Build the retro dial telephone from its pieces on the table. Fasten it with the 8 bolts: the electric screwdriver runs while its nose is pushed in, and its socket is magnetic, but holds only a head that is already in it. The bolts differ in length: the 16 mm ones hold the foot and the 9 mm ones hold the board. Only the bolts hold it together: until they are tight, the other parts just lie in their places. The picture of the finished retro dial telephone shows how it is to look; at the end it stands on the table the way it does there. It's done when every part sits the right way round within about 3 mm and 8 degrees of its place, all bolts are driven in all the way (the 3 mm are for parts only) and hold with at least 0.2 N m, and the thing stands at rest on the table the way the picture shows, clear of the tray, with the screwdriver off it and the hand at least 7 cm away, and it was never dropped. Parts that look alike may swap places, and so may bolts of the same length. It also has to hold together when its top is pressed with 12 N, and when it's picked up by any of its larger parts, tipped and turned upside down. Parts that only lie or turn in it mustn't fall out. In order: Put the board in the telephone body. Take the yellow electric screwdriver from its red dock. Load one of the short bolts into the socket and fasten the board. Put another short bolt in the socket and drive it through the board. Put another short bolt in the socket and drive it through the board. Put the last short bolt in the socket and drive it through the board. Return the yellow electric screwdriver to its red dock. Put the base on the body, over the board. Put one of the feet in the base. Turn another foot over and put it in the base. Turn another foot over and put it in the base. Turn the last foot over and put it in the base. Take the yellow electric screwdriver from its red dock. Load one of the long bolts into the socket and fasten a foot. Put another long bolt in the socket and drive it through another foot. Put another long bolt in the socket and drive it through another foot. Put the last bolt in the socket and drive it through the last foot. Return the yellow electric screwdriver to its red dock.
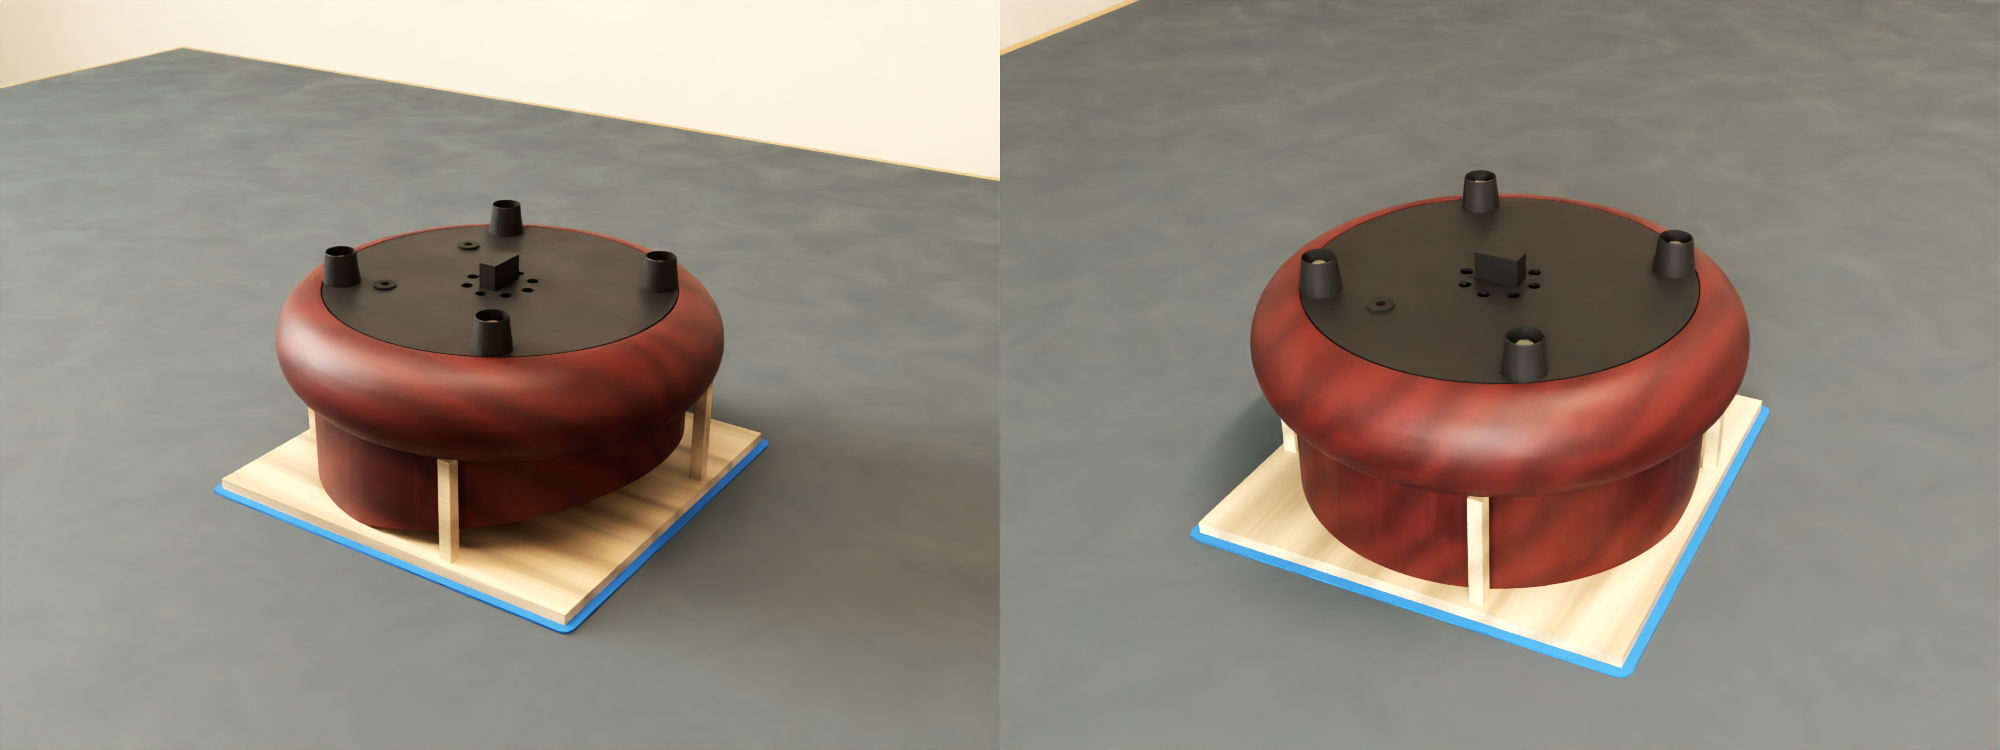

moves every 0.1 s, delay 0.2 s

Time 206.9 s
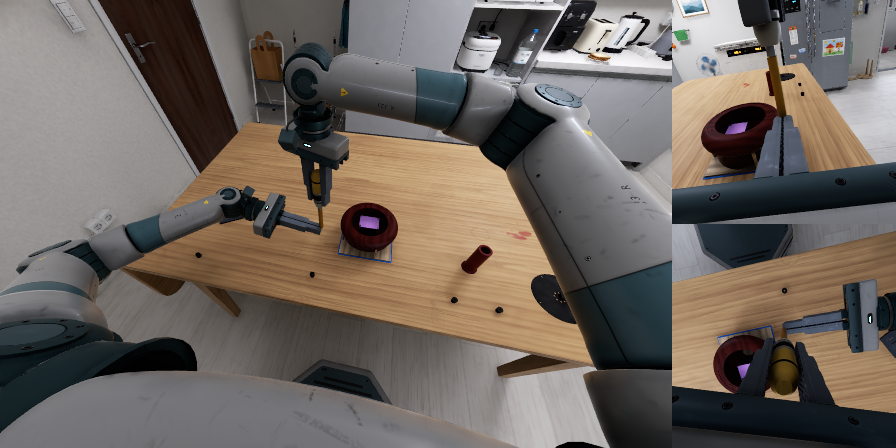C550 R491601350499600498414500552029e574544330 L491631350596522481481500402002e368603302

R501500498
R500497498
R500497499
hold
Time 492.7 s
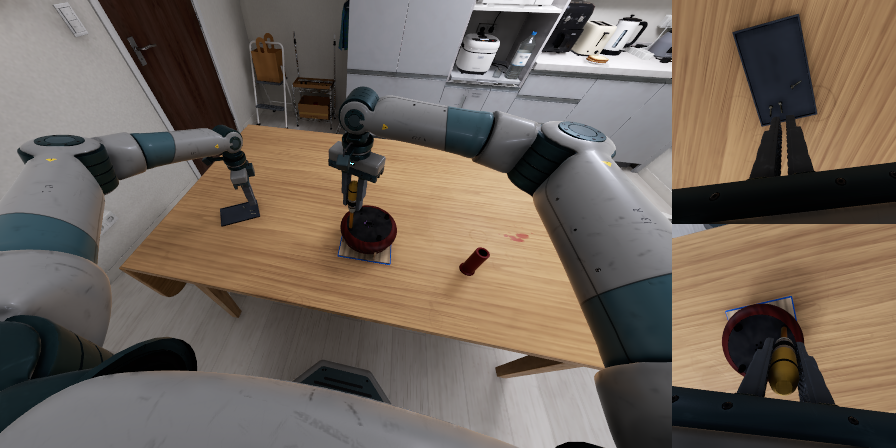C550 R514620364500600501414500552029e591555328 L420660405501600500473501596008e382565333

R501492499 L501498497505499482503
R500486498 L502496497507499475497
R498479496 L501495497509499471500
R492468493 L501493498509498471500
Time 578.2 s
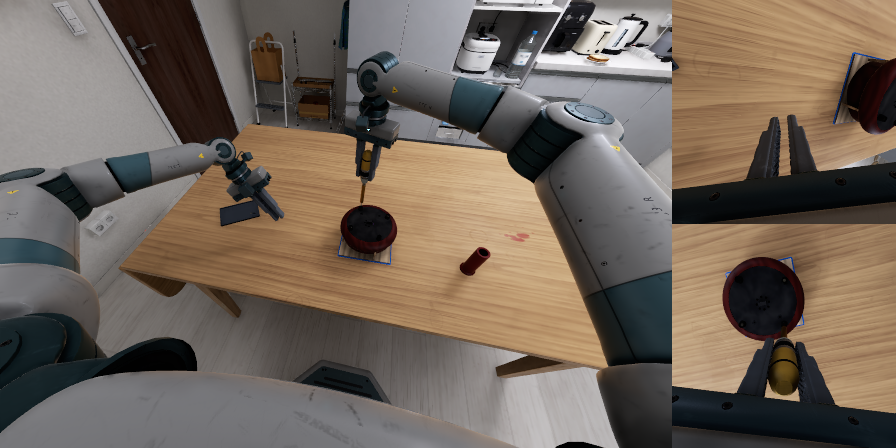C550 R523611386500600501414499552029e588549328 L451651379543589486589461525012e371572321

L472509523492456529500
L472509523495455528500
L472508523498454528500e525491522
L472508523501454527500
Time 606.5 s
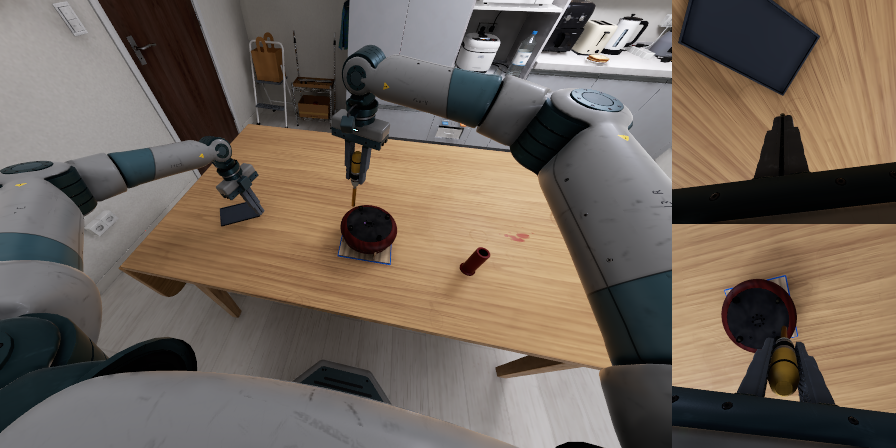C550 R513605373500600502414499552029e585543328 L434659389530595494559486579002e371572322

R460474454 L537485473516542476500
R462475455 L537485474518541476500
R465477457 L537484474520540475500e493512489
R471481464 L537484474523538475500
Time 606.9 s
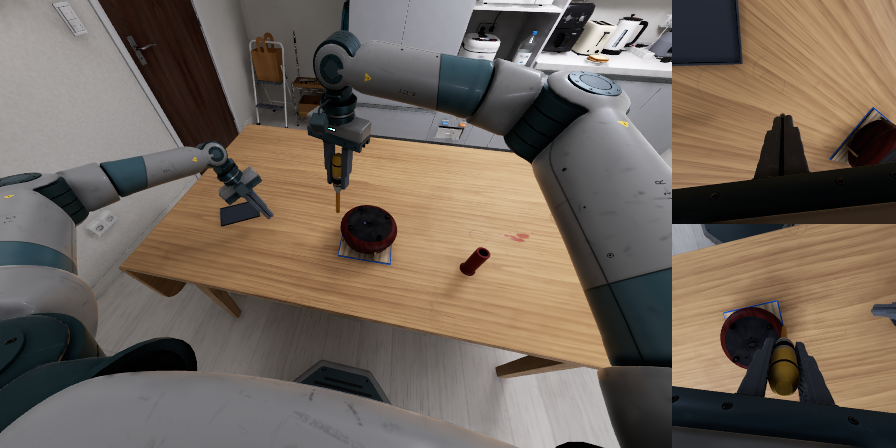C550 R500597360500600502414499552029e579538329 L445654381550586491581458541002e367575317

R478485472 L537484474525537475500
R487489482 L537484474527535474500
L537484475528533474500
L537485475530531474500
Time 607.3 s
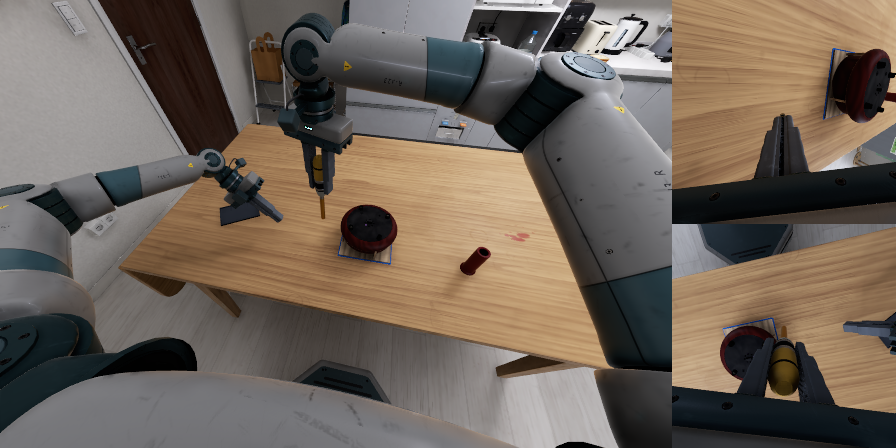C550 R492592350500600501414500552029e574534329 L457649374567574488573432494002e365578313

L536484475532530473500
L536484474533528473500
L536483474534526472500
L535483474536523472500
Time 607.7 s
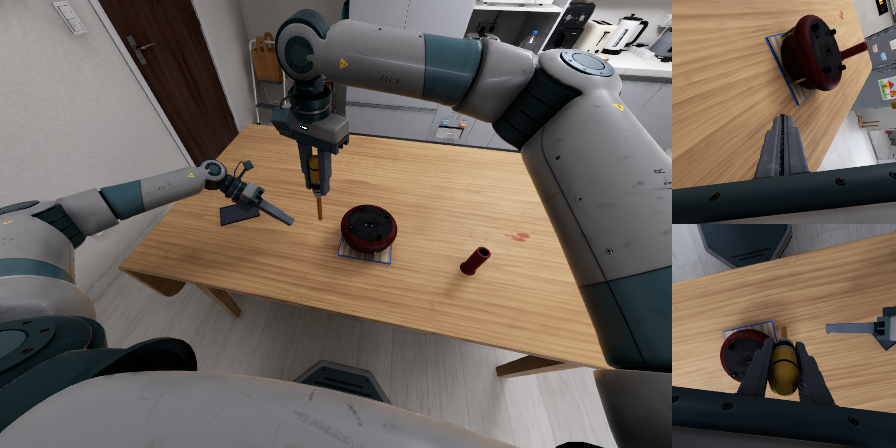C550 R491591349500600501414500552029e573534329 L468644366581557485543426449002e365585309

L535483475537521472500
L535483475539518472500
L535483475539516472500
L533483475539514472500
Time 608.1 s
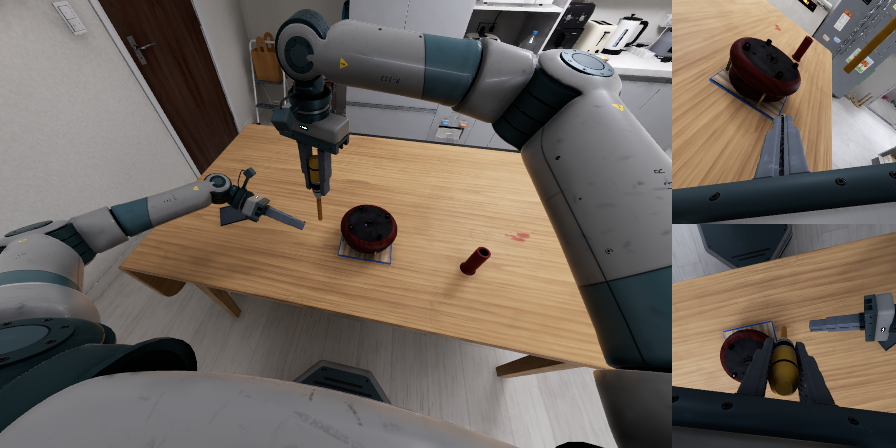C550 R491591349500600501414500552029e573534329 L479639359591538483507446416002e366595305

L531484476538511474500
L526486480532508478500e515533486
L520489484524505483500
L512493490515503489500
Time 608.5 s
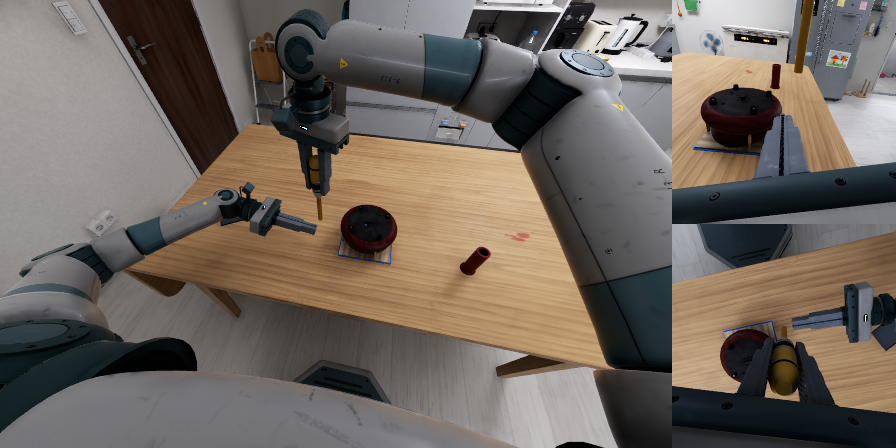C550 R491591349500600501414500552029e573534329 L489635351597518482485485402002e370607299

hold
hold
hold
hold
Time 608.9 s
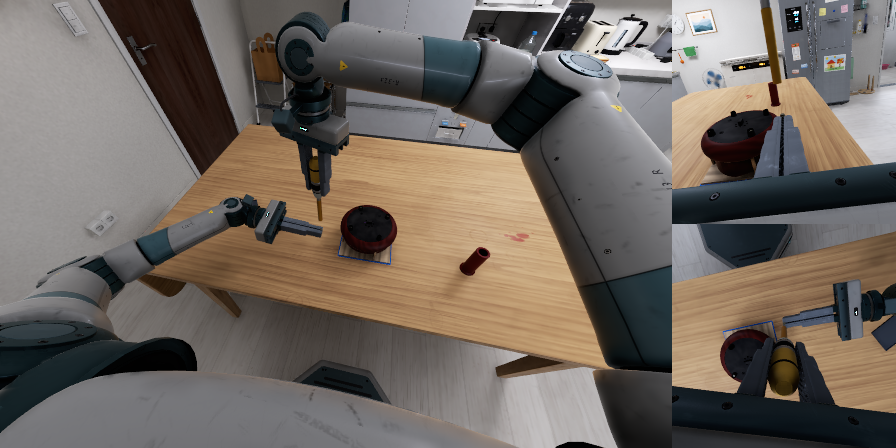C550 R491592349500600501414500552029e573534329 L492634349598511482482500402002e372612297

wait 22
R501500499
R501504499
R501509499
R501517499
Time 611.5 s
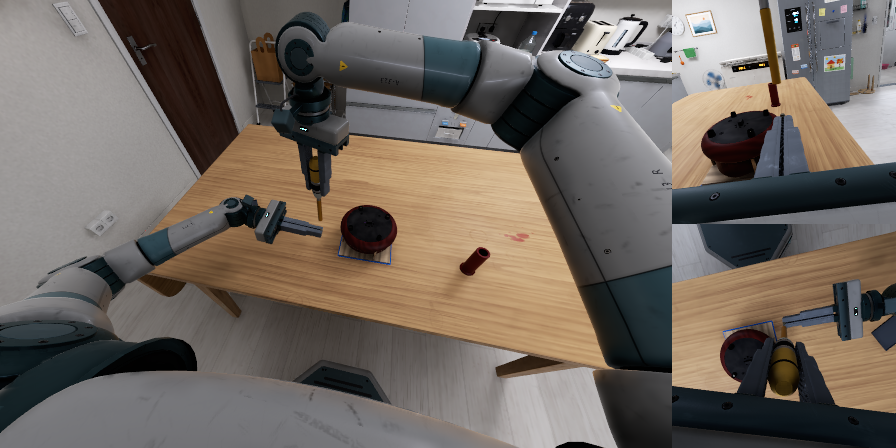C550 R491592349500600501414500552029e573535329 L492634349598511481481500402002e372612298

R501521499
R501522498
R501518498
R501512498
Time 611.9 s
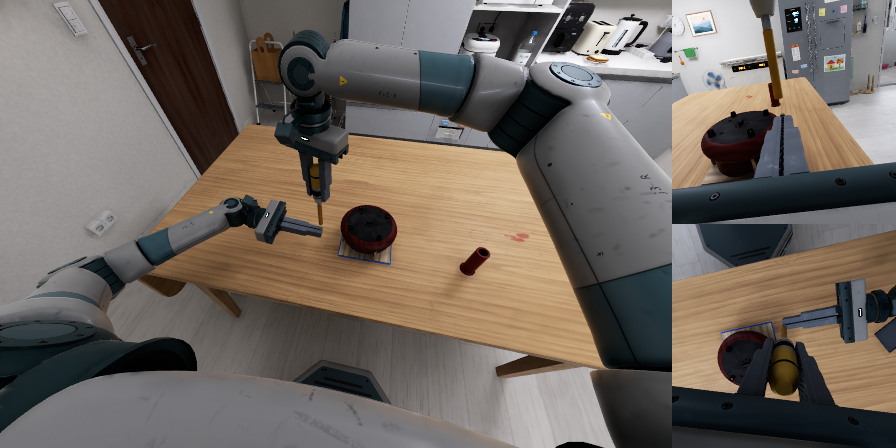C550 R491599350500600501414500552029e574538330 L492634349598511482481500402002e372612297

R501507499
R501504499
R501503499
R501502499
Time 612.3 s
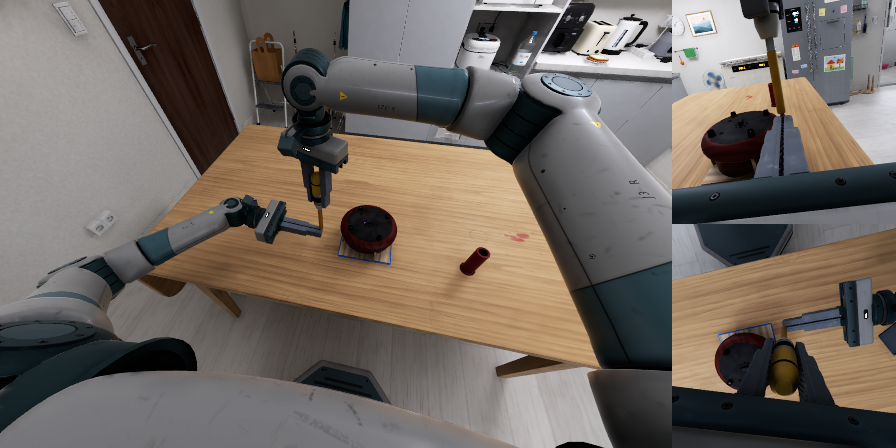C550 R491602350500600501414500552029e574541330 L492634349598511481481500402002e372612297

L501498499
R500501499
R499501498
R499501497
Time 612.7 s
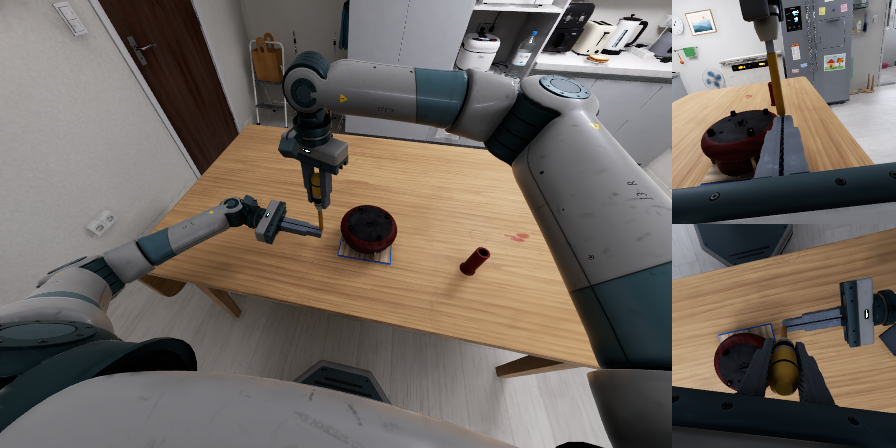C550 R491603350500600501414500552029e574541330 L492634349598512482481500402002e372612298

hold
R501501496
R502501497
R503501498
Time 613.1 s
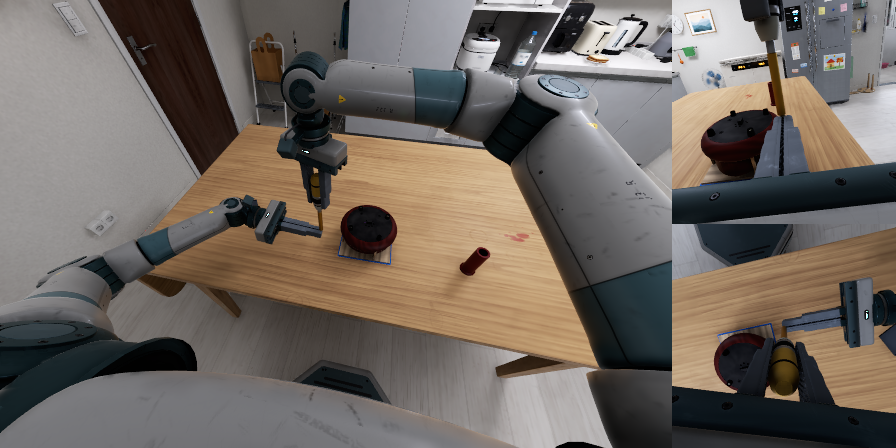C550 R491603349501600501414500552029e574541330 L492634349598512481481500402002e372612298

R502501499 L501497499
R501503499
R500505499
R500506498
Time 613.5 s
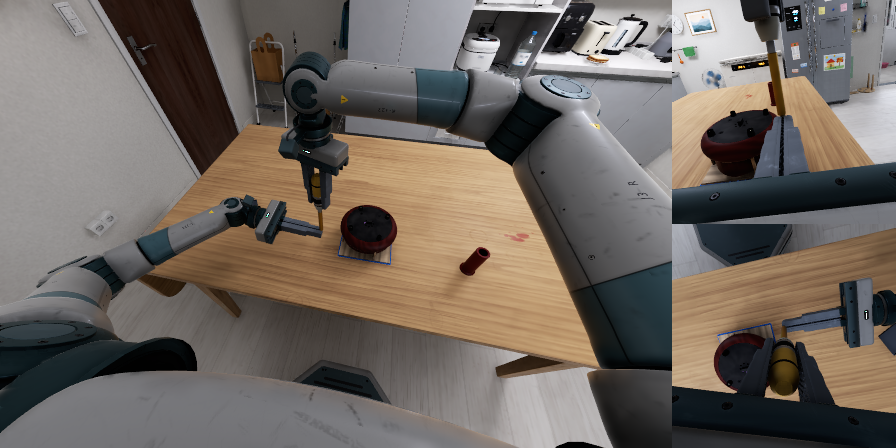C550 R491603349500600501414499552029e574541330 L492634349598512481481500402002e372612298

R501506498
R501505498
hold
hold
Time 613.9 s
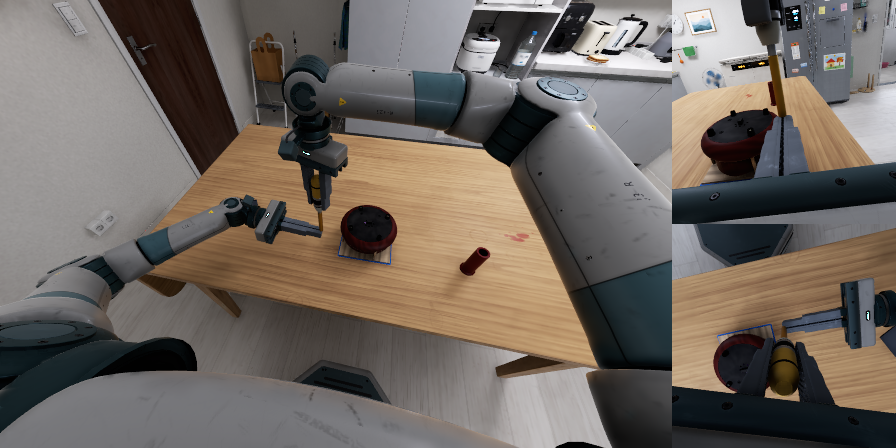C550 R491604349500600501414500552029e574542330 L492634349597512481481500402002e372612298

R501501499
R501498499
R501497499
R501497499
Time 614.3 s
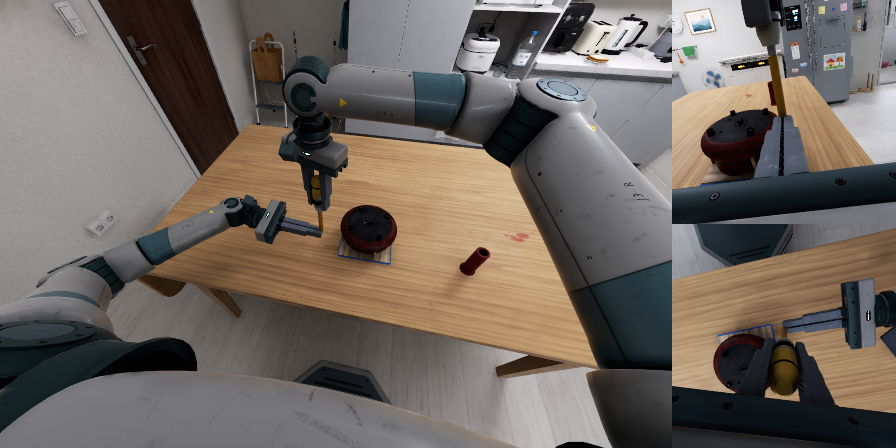C550 R491604349500600501414500552029e574542330 L492634349597512481481500402002e372611298

hold
hold
hold
hold
hold
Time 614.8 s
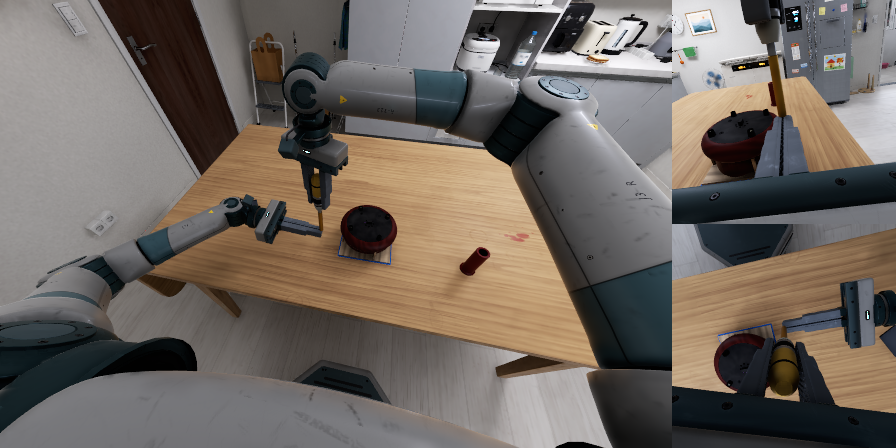C550 R491603349500600501414500552029e574541330 L492634349598512482481500402001e372612298

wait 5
L501498498500500500514
L501498498500500500507
hold
hold
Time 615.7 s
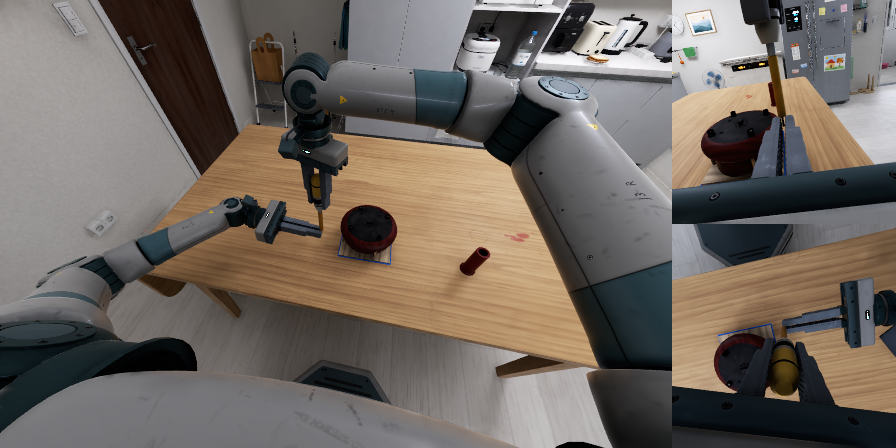C550 R491604349500600501414500552029e574542330 L492633349598512482481500402015e372612298

L500500499500500500503
hold
R501497499
R501494499 L501499499
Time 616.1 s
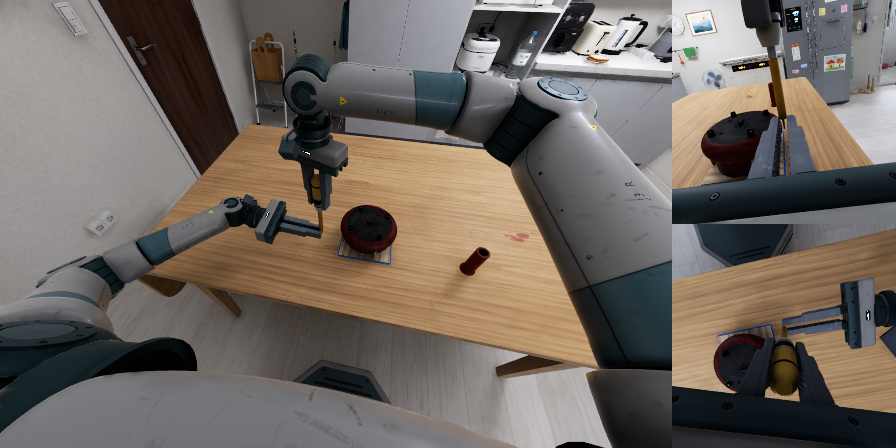C550 R491604349500600501414500552029e574542330 L492633349598512482481500402014e372612297

R501490498
R501484498
R501481498
R501481499
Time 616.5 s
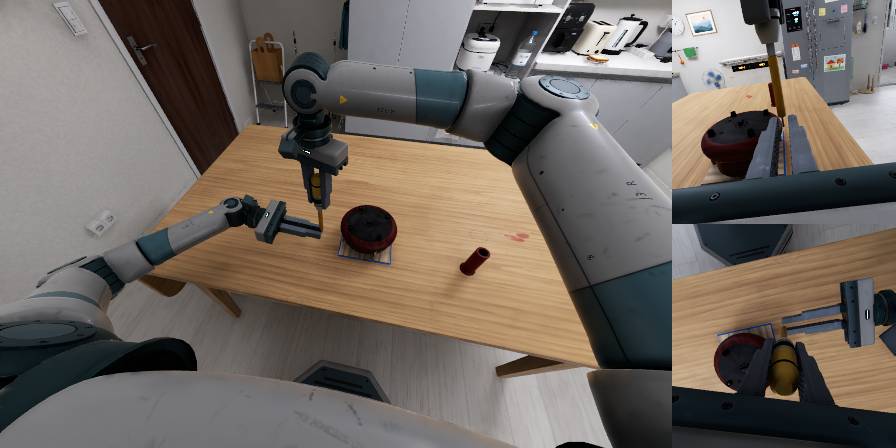C550 R491602349500600501414500552029e574540330 L492634349598512482481500402014e372612297

R501485499
hold
hold
hold
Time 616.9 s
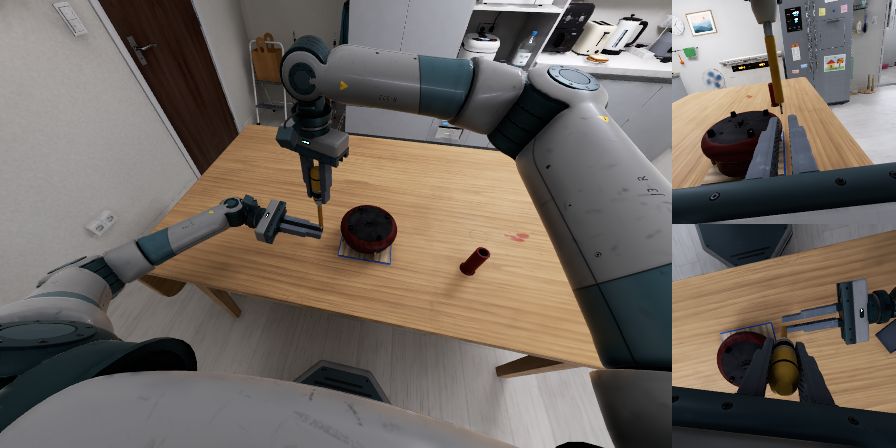C550 R491597350500600501414500552029e574538330 L492634349598512482481500402014e372612298

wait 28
R505499499 L497499499
R511501499 L493498500
R523504500 L484496503502500501500
R536508501 L476494505503501504500
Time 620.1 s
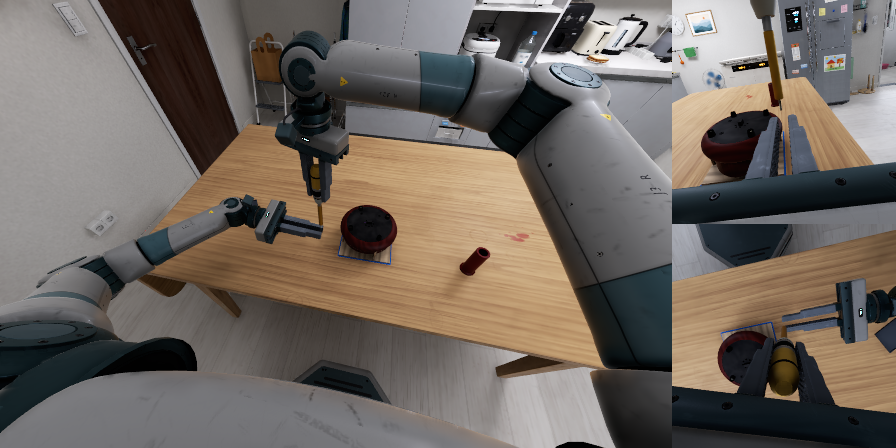C550 R492597350500600501414500552029e575538330 L491634349598512482481500402014e371611297

R549510503 L470490507508502510500
R558512504 L469487509512503517500
R562513504 L469483510517504523500
R563513504 L470482510520505528500
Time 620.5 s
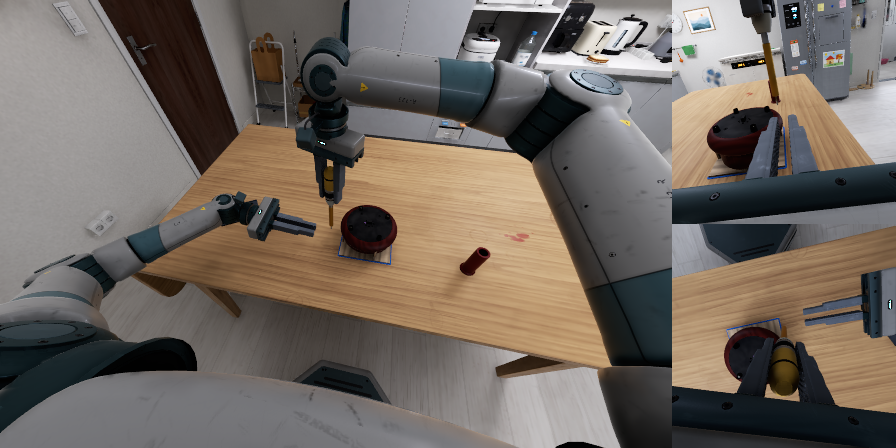C550 R503600351500600501414499552029e587540328 L484632351597518481480503402014e366604298

R561514504 L469480511522507531500
R560513505 L468478512522509532500
R553515504 L467478513522510533500
R544516503 L466477513521511533500
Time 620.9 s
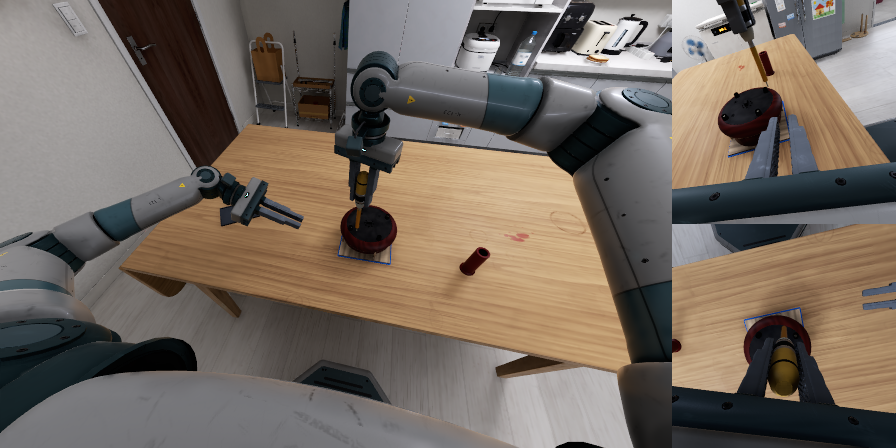C550 R522604353500600501414499552029e604544323 L474627354585549483472516406014e361588302

R529516501 L466476514519513533500
R517513500 L465476513518514534500
L465475514516515534500
R503504498 L464474513515516535500
